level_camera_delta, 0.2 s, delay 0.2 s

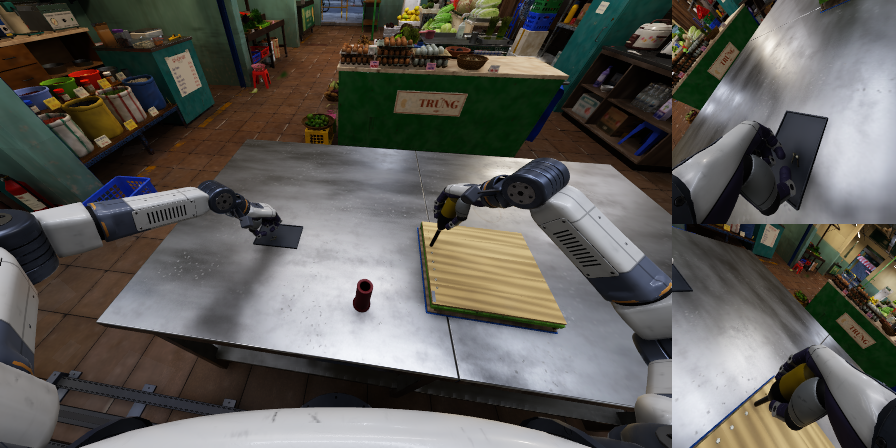R 289 433 411, -7 100 0, -26 -2 97, 27, tips 16 24 124, 24 65 125, 6 66 125, -10 43 56, -22 42 51. L -224 570 473, -6 100 -6, -71 -9 -70, 3, tips 18 -34 106, 18 -60 108, 6 -44 74, -10 -40 66, -21 -39 60. Base. Head 0 48. Camera 599, 0 74 67, 100 0 0

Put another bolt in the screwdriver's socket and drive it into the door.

R500507499499500500485t502529490i498488496m499487495r500500500l501499501 L500500501500500500501t500500500i500500500m500500499r500500500l500500500 B500500500
